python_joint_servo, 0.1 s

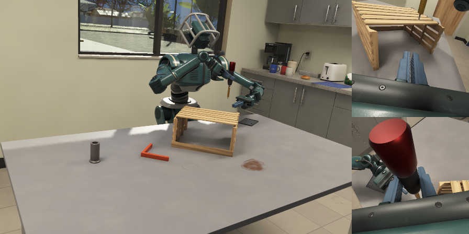R joints 73 42 -45 119 -104 68 18, 481 -52 331, 52 69 -50, 80 -60 0, 29. L joints 56 46 -68 103 -45 32 -71, 470 12 158, 13 -97 -18, -99 -13 -1, 4. Torso joints 303. Base. Camera 1801 -1319 589, -79 54 -28, 54 84 8
right.servo_j([1.275, 0.729, -0.791, 2.072, -1.815, 1.181, 0.306])
right.gripper.move(0.029)
left.servo_j([0.981, 0.806, -1.192, 1.794, -0.782, 0.565, -1.238])
left.gripper.move(0.004)
torso.move(0.303)
base.move(0.000, 0.000, 0.000)

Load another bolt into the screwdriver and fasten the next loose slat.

right.servo_j([1.262, 0.831, -0.712, 2.034, -1.669, 1.188, 0.173])
right.gripper.move(0.000)
left.gripper.move(0.007)
